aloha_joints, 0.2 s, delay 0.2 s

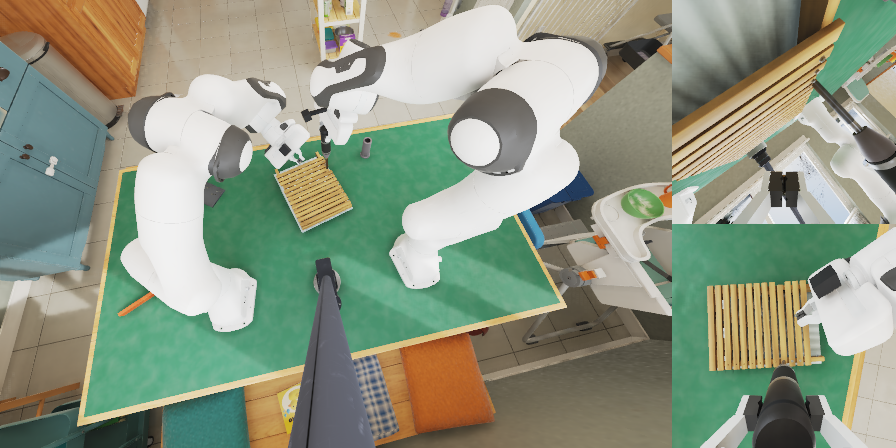R joints -5 -5 31 137 37 48 -101, 481 -94 260, -9 40 -91, 98 21 0, 36. L joints 44 41 -25 102 62 93 -16, 498 15 117, -68 -54 -49, 19 -78 60, 3. Camera -105 -12 887, 35 -7 -93, -21 -98 0
[0.765, 0.721, -0.436, 1.783, 1.084, 1.621, -0.273, 0.03, -0.087, -0.094, 0.547, 2.393, 0.638, 0.833, -1.766, 0.45]

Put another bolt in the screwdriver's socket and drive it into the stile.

[0.737, 0.843, -0.377, 1.597, 1.213, 1.746, 0.082, 0.07, -0.093, -0.162, 0.522, 2.347, 0.620, 0.951, -1.749, 0.00]
